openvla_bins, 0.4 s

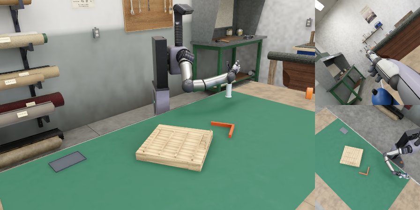R 543 -290 1833, -24 -42 87, 97 -15 19, 0, tips 54 80 67, 19 68 88, 4 71 94, -11 66 89. Base. Camera 654, -4 -93 -37

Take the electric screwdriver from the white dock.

118 146 136 128 128 128 0 128 128 128 128 128 128 128 128 128 128 128 128 128 128 128
